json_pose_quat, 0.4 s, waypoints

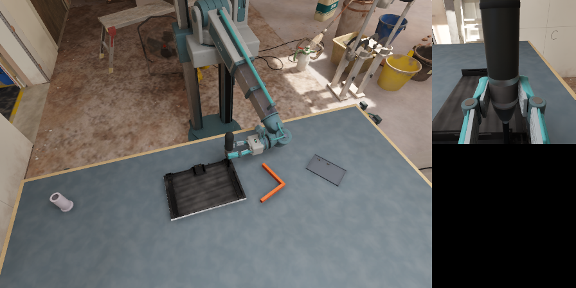R 647 -96 135, 1 -100 0, -100 -1 0, 34. Base. Camera 1177 -277 909, -59 14 -79, 27 96 -3
{"arm": {"position": [0.647, -0.096, 0.135], "rotation": [0.497, 0.502, -0.498, 0.503], "gripper": 0.034}, "base": [0.000, 0.000, 0.000]}

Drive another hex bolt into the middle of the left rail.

{"arm": {"position": [0.648, -0.096, 0.140], "rotation": [0.491, 0.509, -0.491, 0.509], "gripper": 0.000}}
